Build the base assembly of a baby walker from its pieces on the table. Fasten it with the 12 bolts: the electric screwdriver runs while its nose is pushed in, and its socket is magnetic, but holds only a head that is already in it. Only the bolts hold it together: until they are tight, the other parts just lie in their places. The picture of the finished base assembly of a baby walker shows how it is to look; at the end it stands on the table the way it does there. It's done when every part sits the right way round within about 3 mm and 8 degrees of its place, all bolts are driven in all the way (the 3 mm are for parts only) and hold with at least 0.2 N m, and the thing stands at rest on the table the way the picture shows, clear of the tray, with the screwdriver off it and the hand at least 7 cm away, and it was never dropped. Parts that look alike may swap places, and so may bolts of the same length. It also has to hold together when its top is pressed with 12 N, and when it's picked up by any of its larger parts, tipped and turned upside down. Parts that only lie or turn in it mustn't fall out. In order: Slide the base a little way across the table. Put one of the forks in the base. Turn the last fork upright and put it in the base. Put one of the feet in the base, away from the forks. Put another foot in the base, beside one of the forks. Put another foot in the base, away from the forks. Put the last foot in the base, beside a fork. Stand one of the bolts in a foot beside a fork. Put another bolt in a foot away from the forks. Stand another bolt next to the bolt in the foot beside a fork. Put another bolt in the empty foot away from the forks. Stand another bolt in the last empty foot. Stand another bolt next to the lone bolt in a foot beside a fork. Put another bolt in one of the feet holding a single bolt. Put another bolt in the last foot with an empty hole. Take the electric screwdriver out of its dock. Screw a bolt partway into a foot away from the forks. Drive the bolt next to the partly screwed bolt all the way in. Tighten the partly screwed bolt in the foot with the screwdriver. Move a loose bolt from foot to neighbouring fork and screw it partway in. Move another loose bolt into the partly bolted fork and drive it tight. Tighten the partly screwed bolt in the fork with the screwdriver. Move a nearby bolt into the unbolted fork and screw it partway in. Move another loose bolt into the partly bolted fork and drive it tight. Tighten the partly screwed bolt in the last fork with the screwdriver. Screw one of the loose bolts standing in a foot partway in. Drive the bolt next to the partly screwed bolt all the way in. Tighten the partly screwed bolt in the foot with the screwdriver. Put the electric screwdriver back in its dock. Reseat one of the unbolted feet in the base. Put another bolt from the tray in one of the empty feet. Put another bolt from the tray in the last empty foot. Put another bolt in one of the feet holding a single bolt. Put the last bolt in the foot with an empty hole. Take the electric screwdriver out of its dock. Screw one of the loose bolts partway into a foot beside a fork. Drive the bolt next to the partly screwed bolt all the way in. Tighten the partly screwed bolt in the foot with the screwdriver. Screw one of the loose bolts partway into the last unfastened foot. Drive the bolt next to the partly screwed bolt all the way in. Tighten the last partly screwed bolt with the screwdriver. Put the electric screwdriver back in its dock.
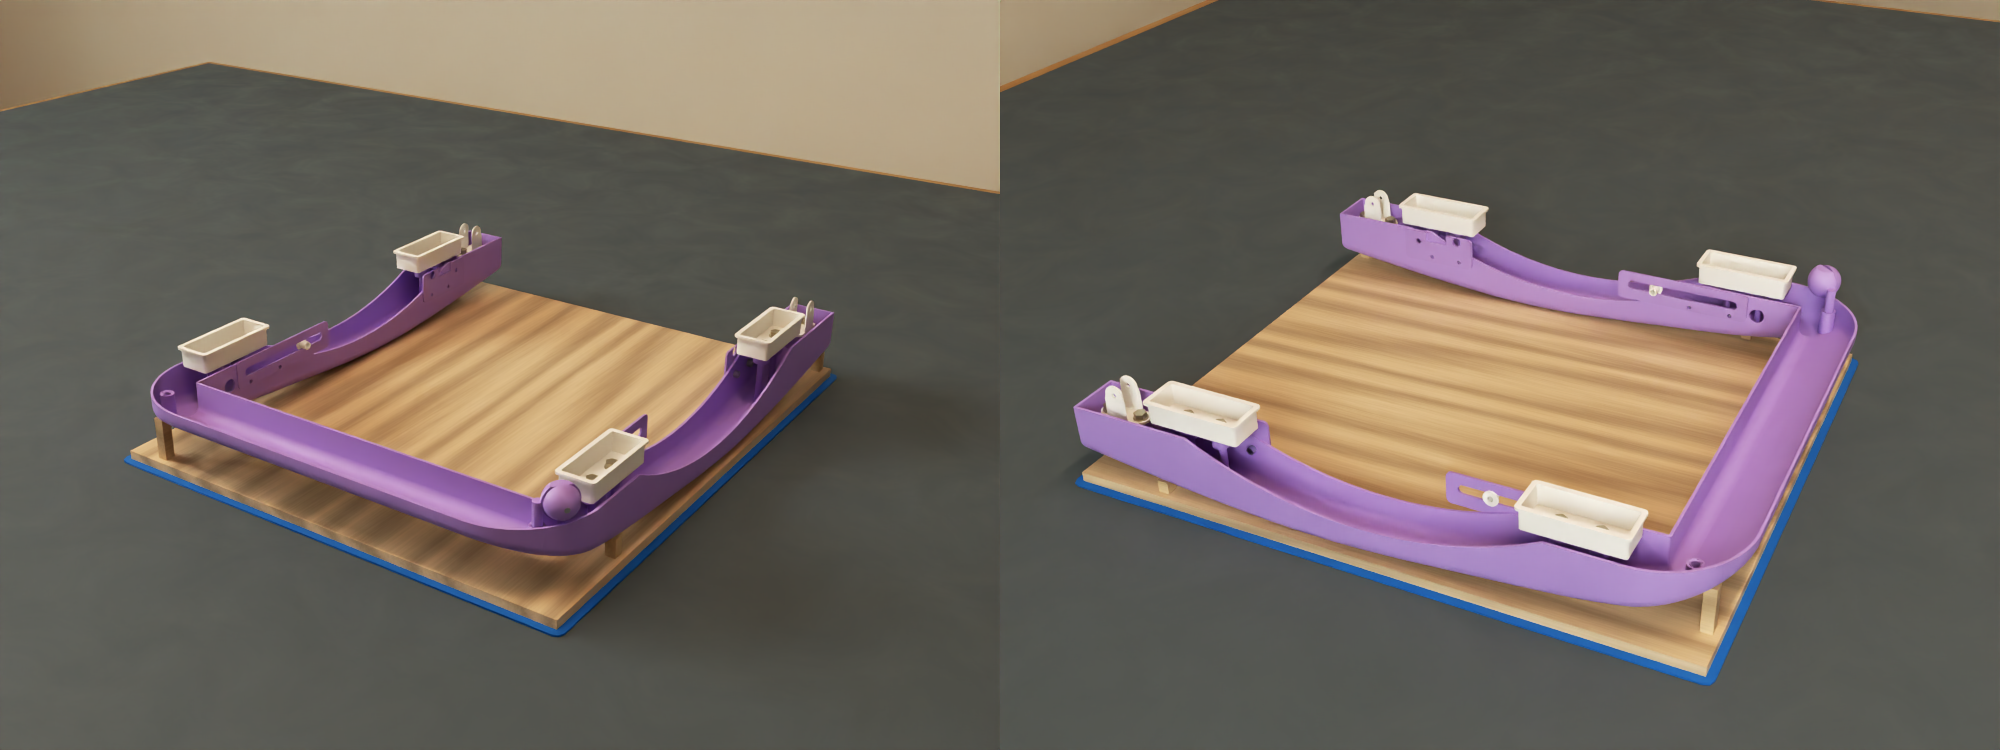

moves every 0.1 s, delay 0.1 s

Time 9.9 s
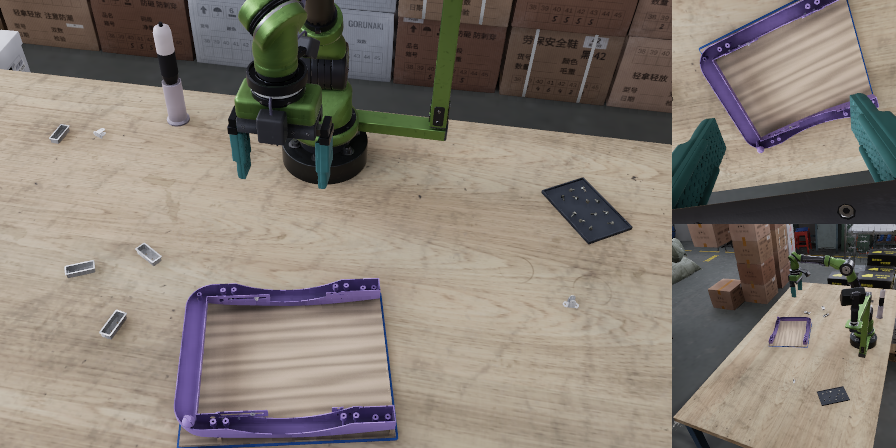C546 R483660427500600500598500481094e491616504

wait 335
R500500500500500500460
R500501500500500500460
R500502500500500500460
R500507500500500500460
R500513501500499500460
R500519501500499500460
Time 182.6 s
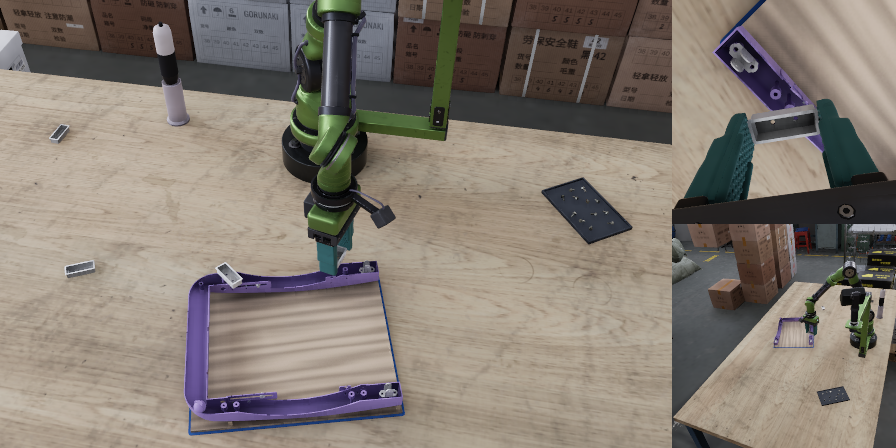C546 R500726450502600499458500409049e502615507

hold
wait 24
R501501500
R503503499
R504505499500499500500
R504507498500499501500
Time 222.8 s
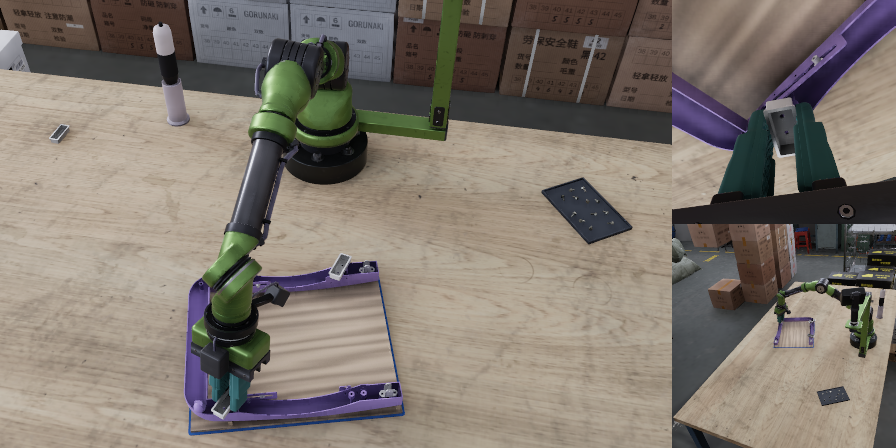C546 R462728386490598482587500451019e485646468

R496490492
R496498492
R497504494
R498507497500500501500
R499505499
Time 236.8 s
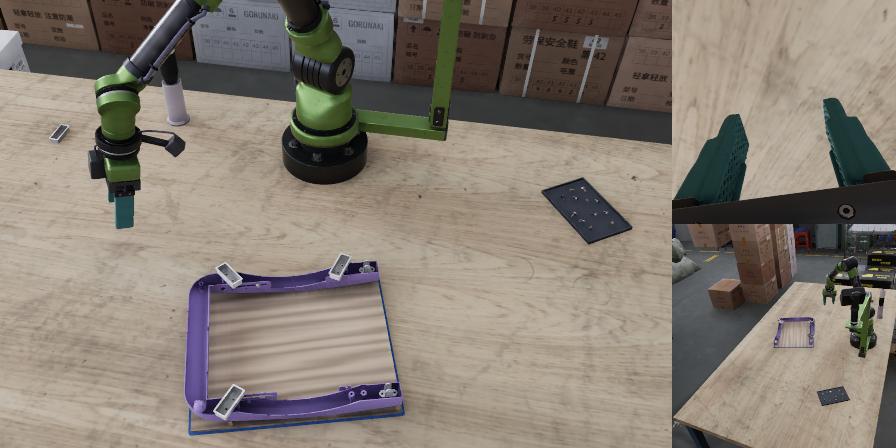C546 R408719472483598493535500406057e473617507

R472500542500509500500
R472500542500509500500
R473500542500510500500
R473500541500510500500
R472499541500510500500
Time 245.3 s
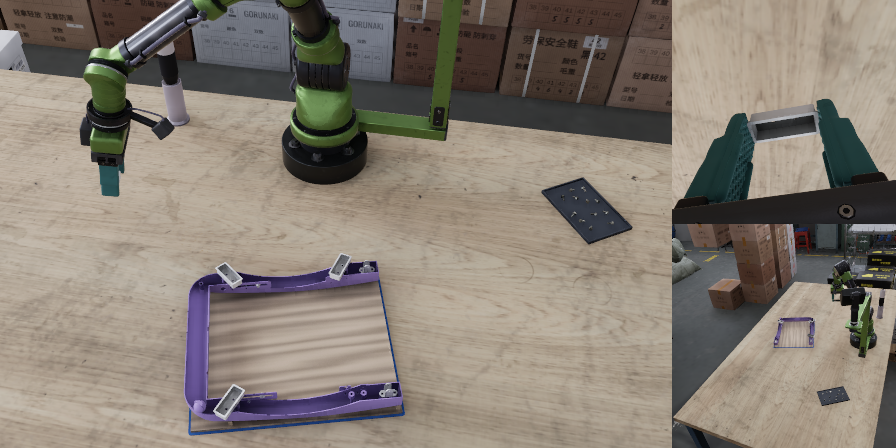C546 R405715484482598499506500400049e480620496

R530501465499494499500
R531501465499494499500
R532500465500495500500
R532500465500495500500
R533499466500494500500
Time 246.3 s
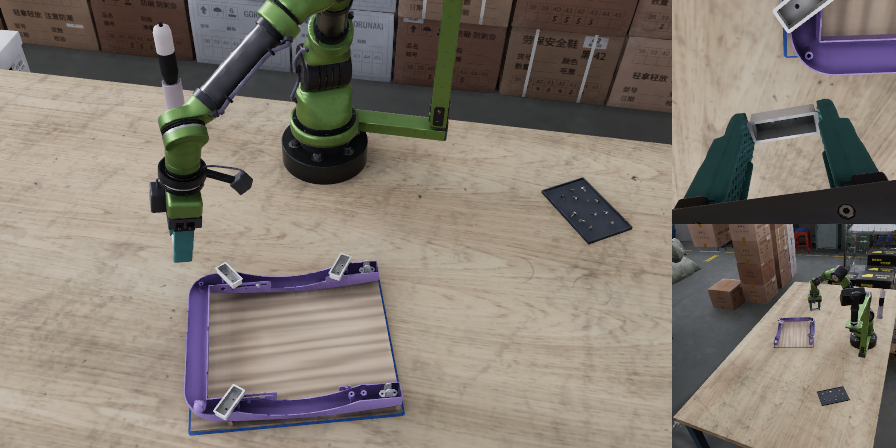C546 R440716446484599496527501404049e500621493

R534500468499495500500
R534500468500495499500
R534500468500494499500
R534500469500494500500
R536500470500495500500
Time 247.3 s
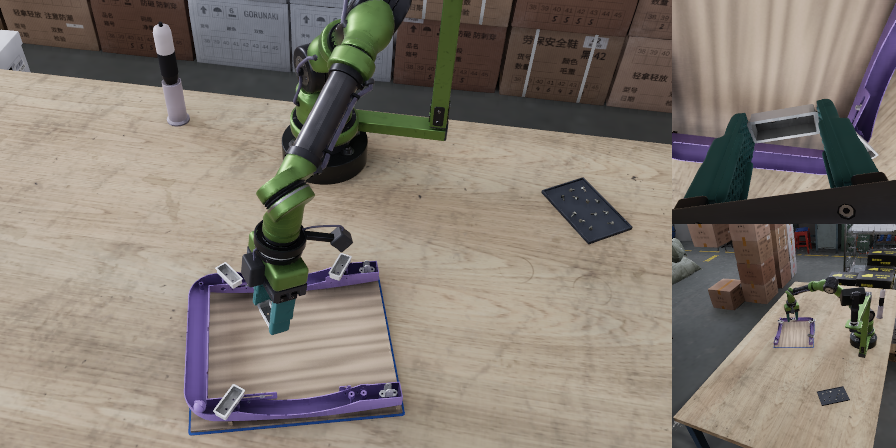C546 R478715412486599493546500411049e514631483

R537501470500494500500
R536501470499494499500
R535504472499495499500
R534508474500495500500
R528514478500496500500
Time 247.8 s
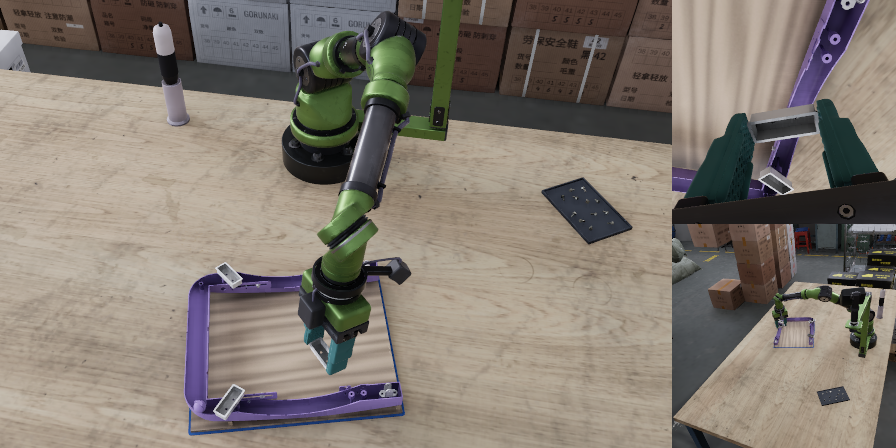C546 R497717396487599492555500416049e520642476

R521517484499497500500
R513517490499498499500
R507515494
R502510498
R501505500
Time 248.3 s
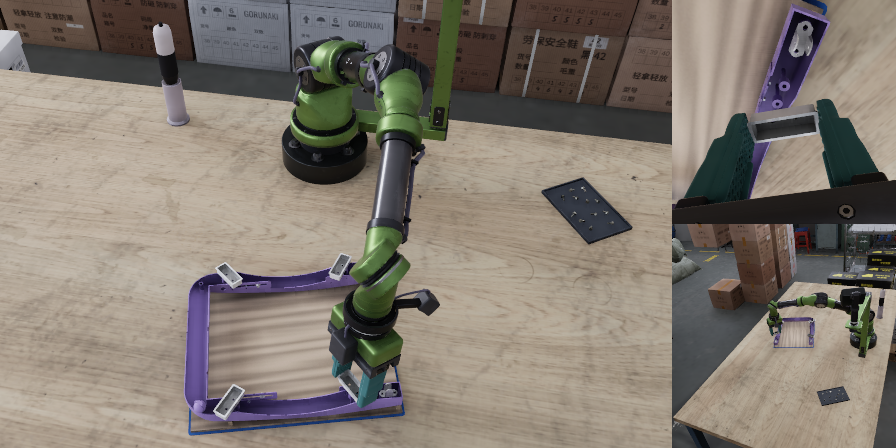C546 R506725389488599491558500419049e521651470

hold
hold
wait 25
R501501501500499501500
R502503502
R503505503500500501500
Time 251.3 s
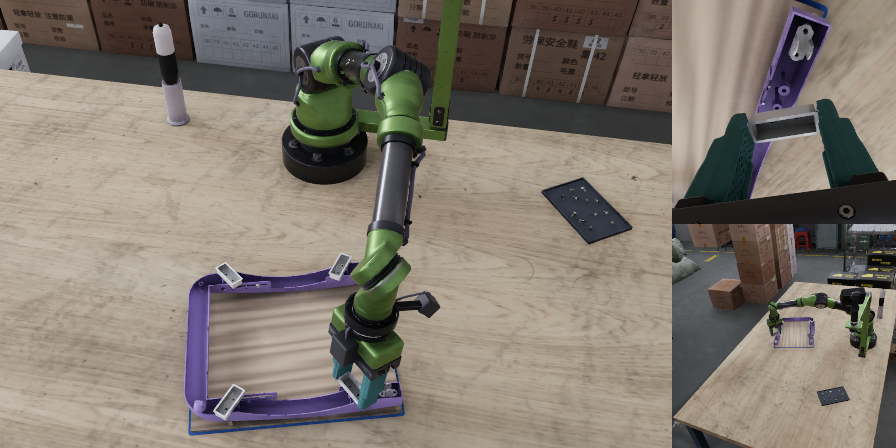C546 R506726389487599491558500419049e522652470

R503507503500500501500
R502507502
R501505501
R501503501
hold
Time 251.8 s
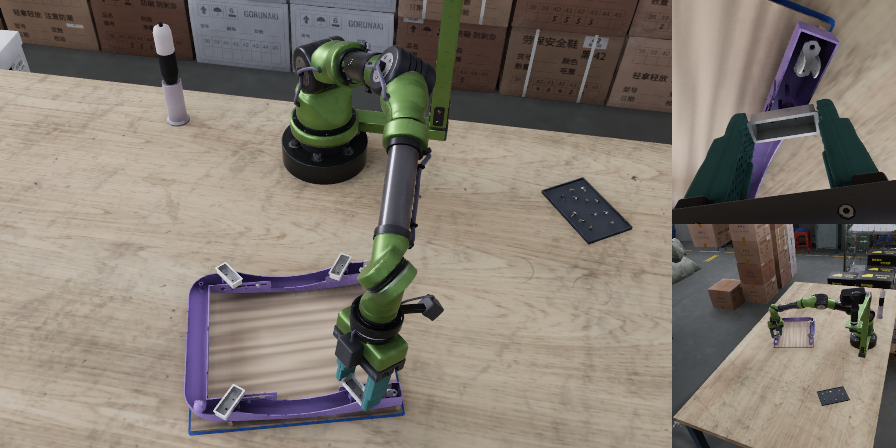C546 R507729391486599491559501419049e523652471

hold
hold
hold
R500500499500500501514
R500500499500500501506
hold
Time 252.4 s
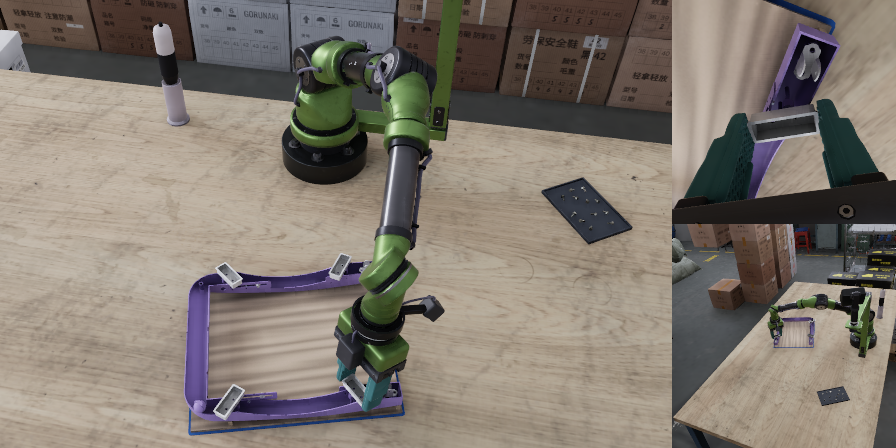C546 R507729391485599491559501419049e524652471

hold
hold
hold
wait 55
R500498500
R500495500500500500497
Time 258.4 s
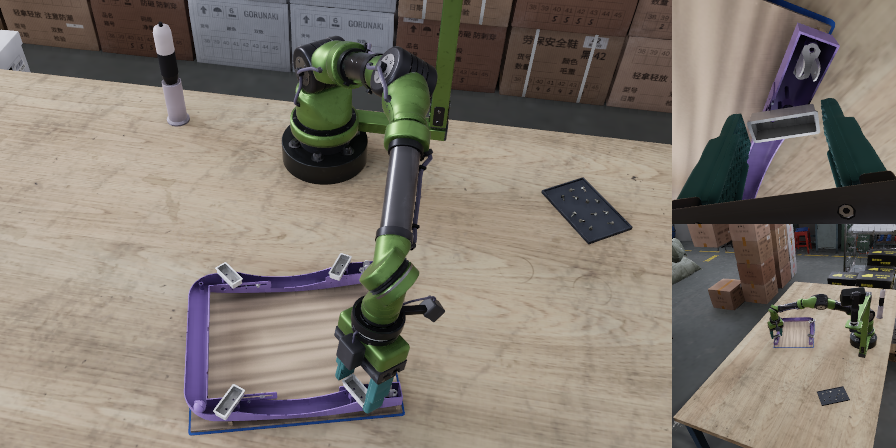C546 R507729391485599491559501419055e524652471

R503488502500499500500
R507481506
R514479513500498500500
R523481519499497501497
R531487525499496501500
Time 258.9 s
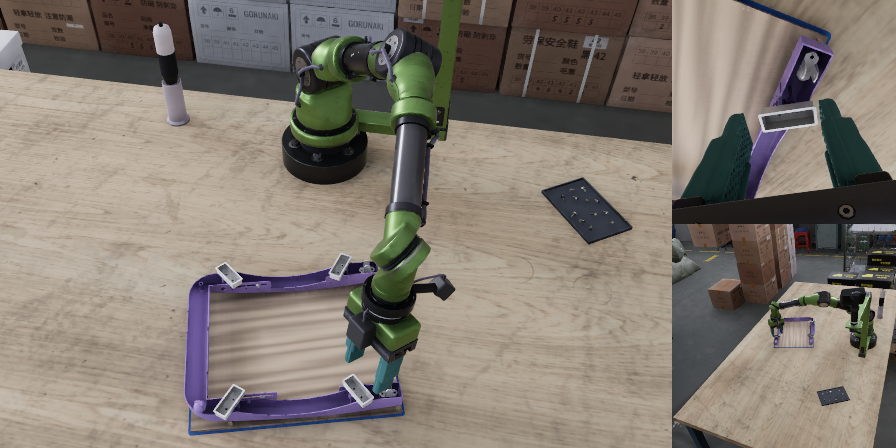C546 R512721395486598490561501421048e525647474

R535494530499496501497
R537499531499495501500e512479528
R538500531499495502497e503479525
R538500531499495502500e498480522
R538500532499495501497e496482520
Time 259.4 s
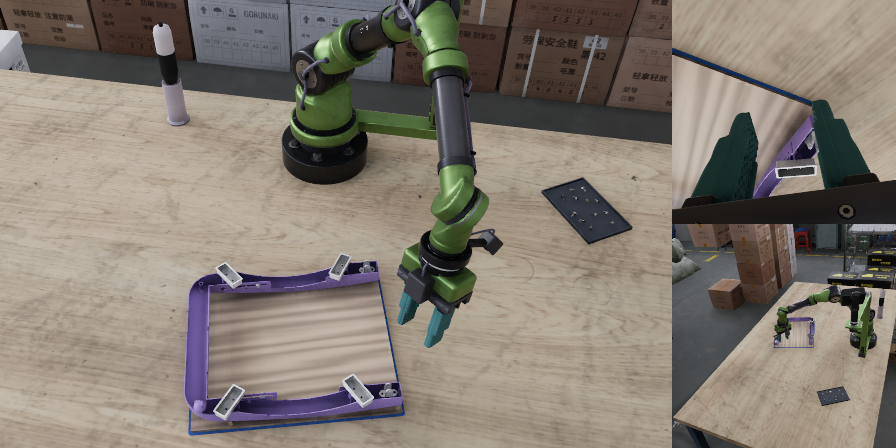C546 R532719410484598486567501426043e532636489

R538500532499495501500e495485518
R538500532499495501497e496487515
R538500532499495501500e496490512
R538500532499495501497e496492510
R538500533499495501500e498494508
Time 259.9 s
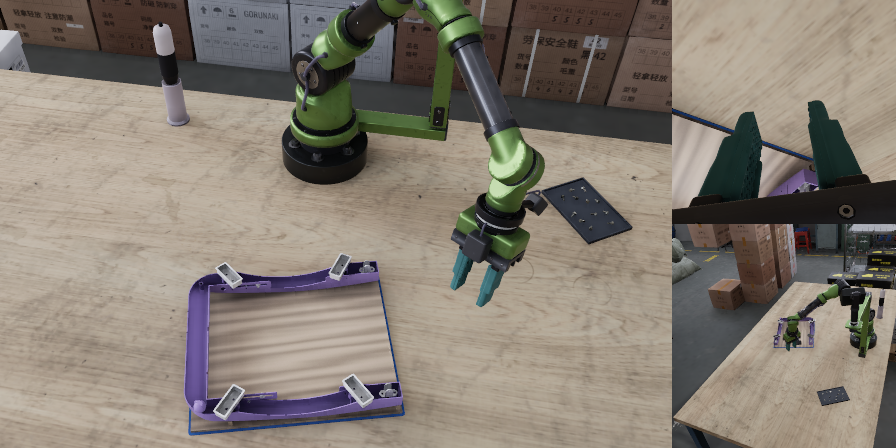C546 R552719428483597482574500433033e530628499

R538500533499495501497e500497506
R539500532499495501500e501499503
R538500532499496501497e502501500
R537500531499496501500e504503499
R537500531499495501497e506505498
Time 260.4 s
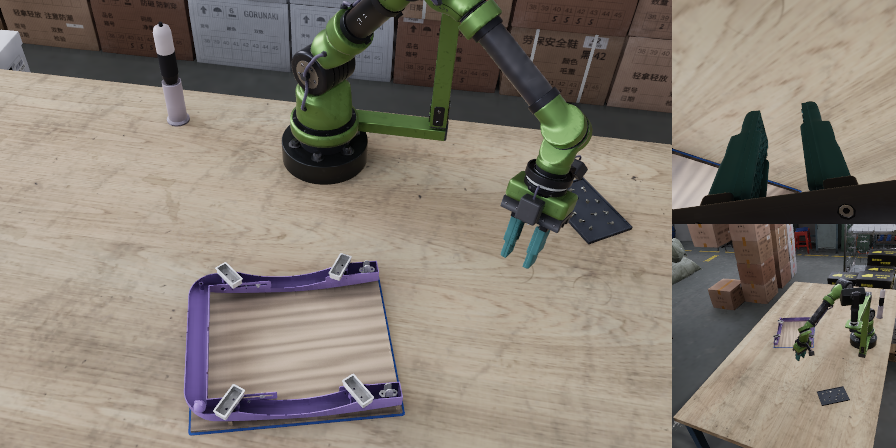C546 R573719446483596478580501440028e530626502

R538500532499495501500e508507496
R538500532498495500497e510509495
R537503531498495500500e513513494
R538506531499495501497e517517492
R538512531499495501500e521522492
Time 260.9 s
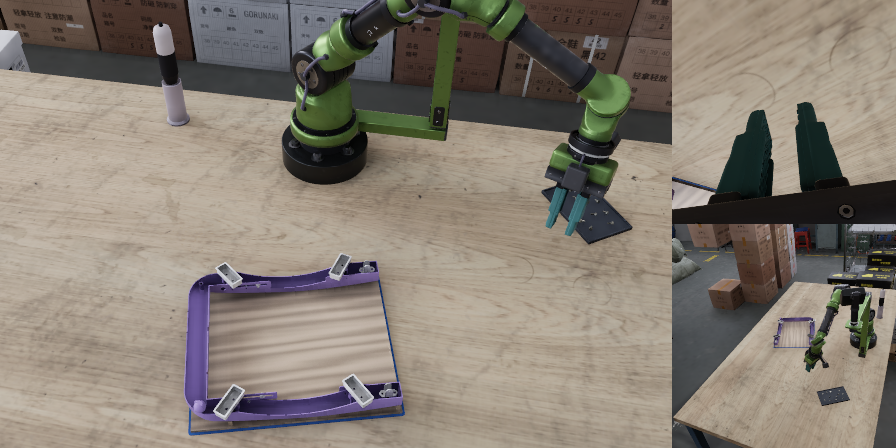C546 R594719462484595474585500448018e535631500

R537518531498495500497e524527492
R533523528498495500500e523529493
R527526522499496500500e522530494
R519525515e516526494
R511520509500498500500e509520493
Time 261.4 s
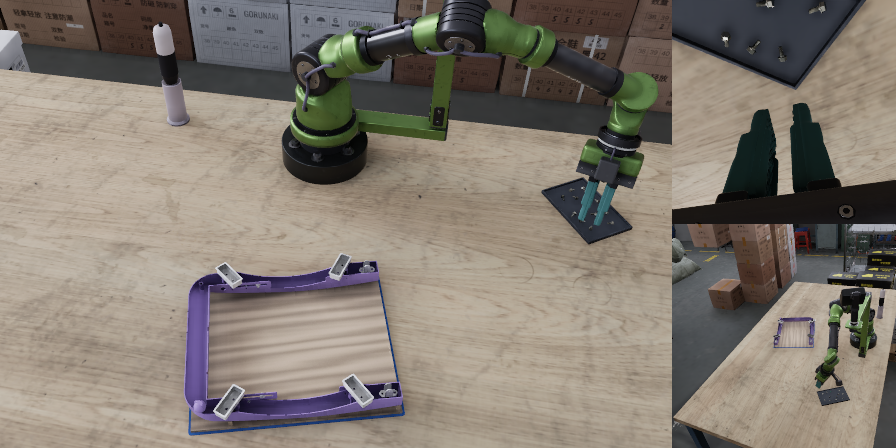C546 R611730477485594470589500455016e547645496

R504513503
R501507500500500500503e500507493
R500503500
hold
R500500500500500500497
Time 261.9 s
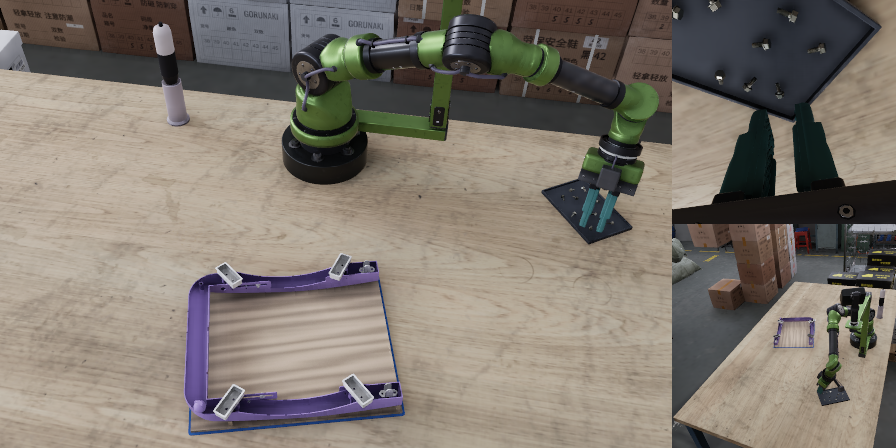C546 R613735478485594470589500455019e550652493

hold
hold
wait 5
R500500500500500500503
hold
hold
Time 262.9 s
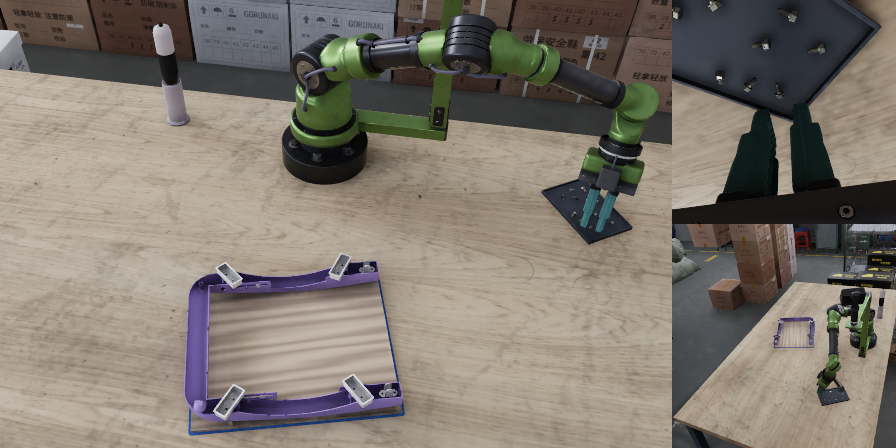C546 R613735478485594470589500455015e550652493

R500500500500500500497
hold
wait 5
R500500500500500500503
hold
R500501500498500500500
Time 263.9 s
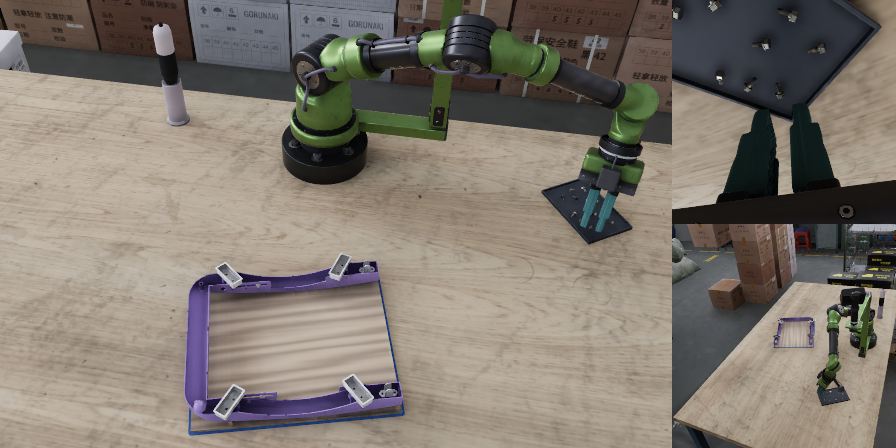C546 R613735478485594470589500455015e550652493

R500501500496500501500
R501503501495500502497
R501504501494500503500
R501505501494500502500
R500505501496500501500
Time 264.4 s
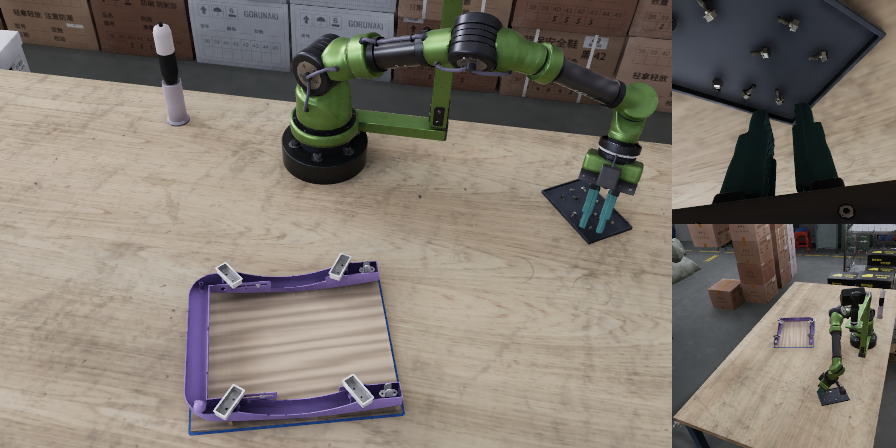C546 R613737478482591462589500455015e553653496

R500505500
hold
hold
hold
R500500500500500500503
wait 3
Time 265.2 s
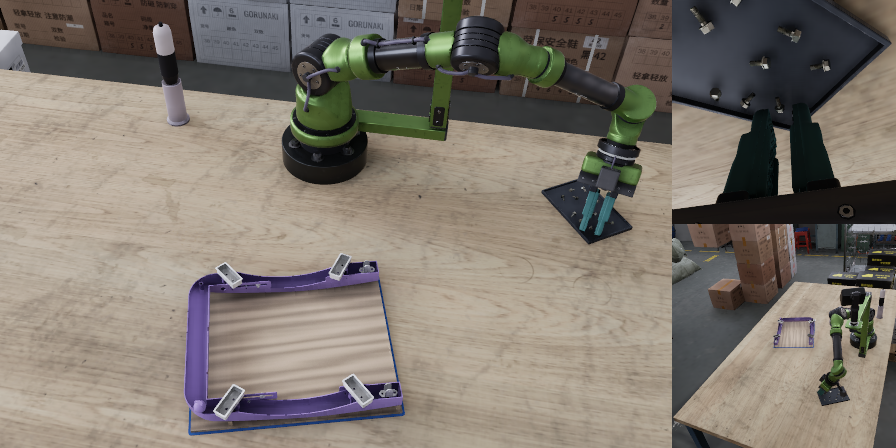C546 R614738478481590460589499455015e554655496

R500500500500500500497
hold
hold
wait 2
Re499504495
hold
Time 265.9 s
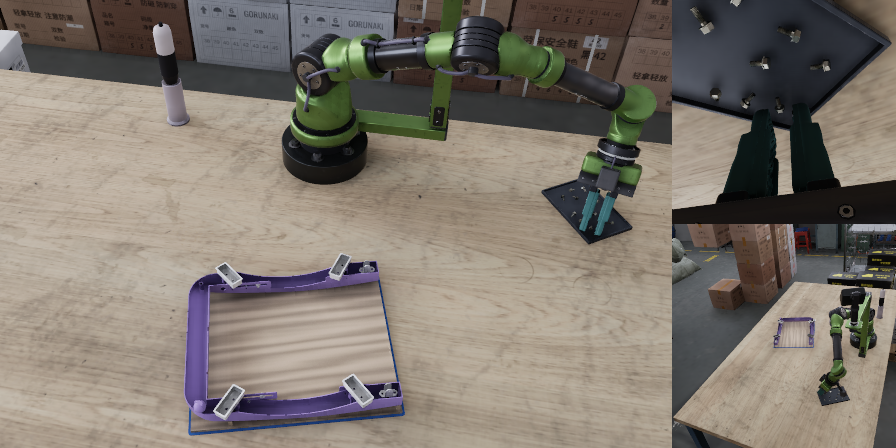C546 R614738478481590460589499455015e554655496

R500501500
R500502500
R500503500500500500503
hold
hold
